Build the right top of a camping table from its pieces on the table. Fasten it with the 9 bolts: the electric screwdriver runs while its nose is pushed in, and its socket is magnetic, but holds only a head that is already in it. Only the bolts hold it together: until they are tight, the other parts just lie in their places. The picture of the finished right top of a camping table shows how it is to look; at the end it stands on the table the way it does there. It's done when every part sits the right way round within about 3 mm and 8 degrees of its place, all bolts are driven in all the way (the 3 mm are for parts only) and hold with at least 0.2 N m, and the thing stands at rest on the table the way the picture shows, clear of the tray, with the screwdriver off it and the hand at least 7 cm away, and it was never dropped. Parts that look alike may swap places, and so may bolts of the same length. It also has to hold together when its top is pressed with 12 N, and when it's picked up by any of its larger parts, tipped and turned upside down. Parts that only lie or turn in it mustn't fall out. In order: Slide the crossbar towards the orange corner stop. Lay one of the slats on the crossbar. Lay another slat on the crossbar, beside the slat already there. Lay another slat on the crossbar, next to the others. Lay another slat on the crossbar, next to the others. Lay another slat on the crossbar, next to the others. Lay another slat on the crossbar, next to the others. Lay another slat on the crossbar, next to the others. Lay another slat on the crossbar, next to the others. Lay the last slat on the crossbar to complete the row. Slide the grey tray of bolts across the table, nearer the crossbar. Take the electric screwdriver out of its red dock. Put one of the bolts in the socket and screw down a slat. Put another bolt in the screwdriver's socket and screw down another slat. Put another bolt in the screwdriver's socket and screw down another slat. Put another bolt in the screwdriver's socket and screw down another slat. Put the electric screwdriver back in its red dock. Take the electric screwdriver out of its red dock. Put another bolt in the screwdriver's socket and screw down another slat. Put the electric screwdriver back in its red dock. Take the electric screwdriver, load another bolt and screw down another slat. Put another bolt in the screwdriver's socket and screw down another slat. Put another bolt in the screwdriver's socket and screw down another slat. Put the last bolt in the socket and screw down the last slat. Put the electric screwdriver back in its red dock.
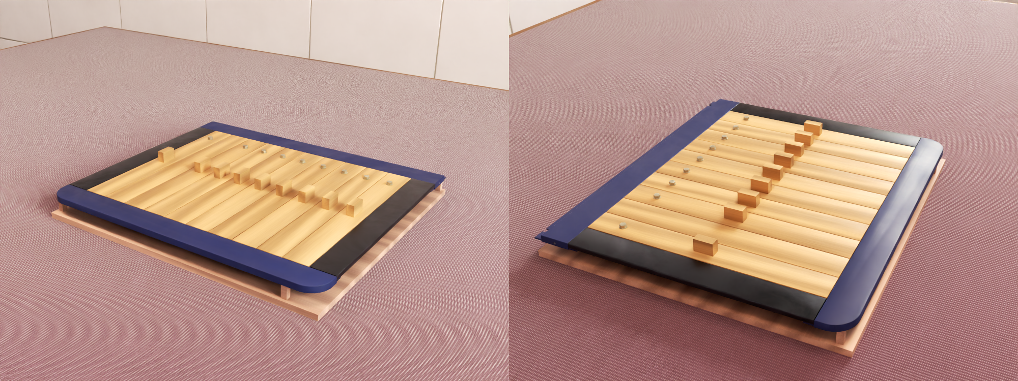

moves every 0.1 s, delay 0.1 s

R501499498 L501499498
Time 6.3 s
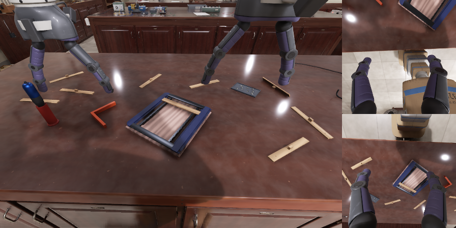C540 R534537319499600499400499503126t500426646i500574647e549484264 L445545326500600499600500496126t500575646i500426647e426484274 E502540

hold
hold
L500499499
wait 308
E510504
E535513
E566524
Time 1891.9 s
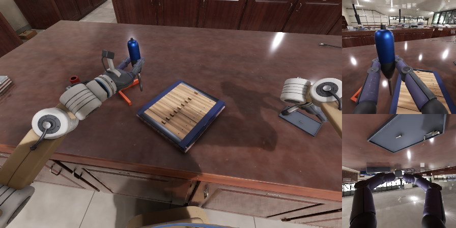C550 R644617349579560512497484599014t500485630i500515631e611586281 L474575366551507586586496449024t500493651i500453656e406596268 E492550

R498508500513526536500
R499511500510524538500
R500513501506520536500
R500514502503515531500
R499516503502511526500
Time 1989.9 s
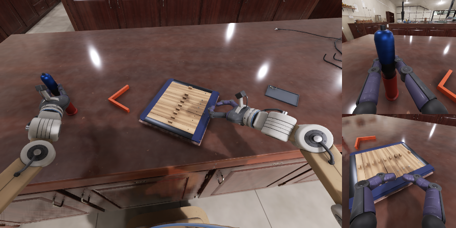C550 R543615356449542575583501556012t500485630i500514630e604604257 L389604370470511595595497530020t500492650i500455656e393600251 E492550

R525503537491524501500 Lt502449455i498570483
R526503536487527501500 Lt502449456i498570483
R524504533483528502500 Lt502449455i498570483
R519504526479529503500e457497541 Lt502449456i498570483
R511504517477529504500e441497539 Lt502449455i498570483
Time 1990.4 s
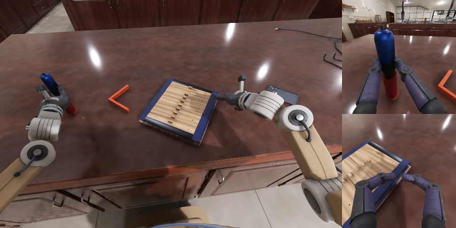C550 R557618374482558579598512514012t500486630i500514630e594604270 L389604370470511595595497530020t500492650i500455656e393600251 E492550

R499505506474526504500 Lt502449456i498571483
R489505495472522504500 Lt502449455i498571483
R479504487470519504500 Lt502449456i498570483
R471504479469516503500 Lt502449455i498570483
R467504473470512502500 Lt502449456i498570483
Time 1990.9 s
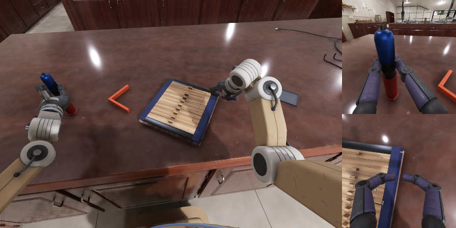C550 R553622374502589546593515467012t500486630i500514630e566599288 L389604370470511595595497530020t500492650i500455656e393600250 E492550

R465504470472509502500 Lt502449455i498570483
R469506472477505502500 Lt502449456i498570483
R475508477481503501500 Lt502449455i498570483
R484508483487502501500 Lt502449456i498570483
R490506489493501501500 Lt502449455i498570483
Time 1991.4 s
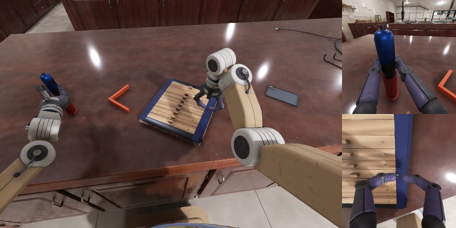C550 R537627361502600505588500453012t500486630i500514630e552589296 L389604370470511595595497530020t500492650i500455656e393600250 E492550

R496505494497501501500 Lt502449456i498570483
R499504498 Lt502449455i498570483
R501501499500500500500 Lt502449455i498570483
Lt502449455i498570483
Lt502449456i498570483
Lt502449455i498570483
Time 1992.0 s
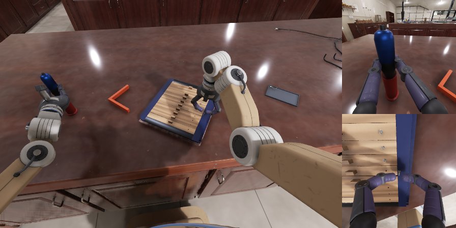C550 R535629359502600501588499452012t500486630i500514630e551588296 L389604370470511595595497530020t500492650i500455656e393600250 E492550

Lt502449456i498570483
Lt502449455i498570483
Lt502449456i498570483
Lt502449455i498570483
Lt502449456i498570483
Lt502449455i498570483
Lt502449456i498570483
Lt502449455i498570483
Lt502449456i498570483
Lt502449455i498570483
Lt502449456i498570483
Lt502449455i498570483
Lt502449456i498570483
Lt502449455i498570483
Lt502449456i498570483
Lt502449455i498570483
Lt502449456i498570483
Lt502449455i498570483
Lt502449456i498570483
Lt502449455i498570483
Lt502449456i498570483
Lt502449455i498570483
Lt502449456i498570483
Lt502449455i498570483
Lt502449456i498570483
Lt502449455i498570483
Lt502449456i498570483
Lt502449455i498570483
Lt502449456i498570483
Lt502449455i498570483
Lt502449456i498570483
Lt502449455i498570483
Lt502449456i498570483
Lt502449455i498570483
Lt502449456i498570483
Lt502449455i498570483
Lt502449456i498570483
Lt502449455i498570483
Lt502449456i498570483
Lt502449455i498570483
Lt502449456i498570483
Lt502449455i498570483
Lt502449456i498570483
Lt502449455i498570483
Lt502449456i498570483
R501500498 Lt502449455i498570483
R501502498500501500500 Lt502449456i498570483
R501504498500502500500 Lt502449455i498570483
R501505498500503501500 Lt502449456i498570483
R501505498 Lt502449455i498570483
R501504498500502500500 Lt502449456i498570483
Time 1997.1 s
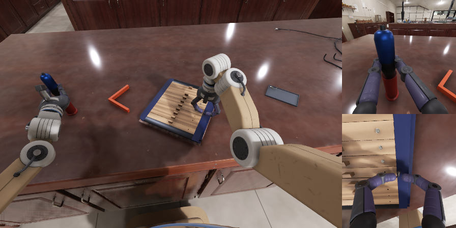C550 R535631358501600500586499449012t500486630i500514630e551589295 L389604370470511595595497530020t500492650i500455656e393600250 E492550

R501502498500501500500 Lt502449455i498570483
R501501499 Lt502449456i498570483
Lt502449455i498570483
Lt502449456i498570483
Lt502449455i498570483
Lt502449456i498570483
Lt502449455i498570483
Lt502449456i498570483
Ri500499500 Lt502449455i498570483
Rt500502498i500496498 Lt502449456i498570483
Lt502449455i498570483
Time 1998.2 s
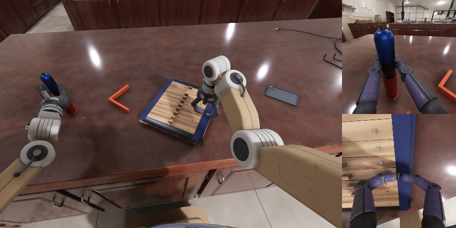C550 R535633358501600500586499449011t500486630i500514630e552590295 L389604370470511595595497530020t500492650i500455656e393600250 E492550

Rt500502499 Lt502449456i498570483
Rt500502500i500498500 Lt502449455i498570483
Lt502449456i498570483
Lt502449455i498570483
Rt500501500i500498500 Lt502449456i498570483
Rt500501500 Lt502449455i498570483
Rt500502500 Lt502449456i498570483
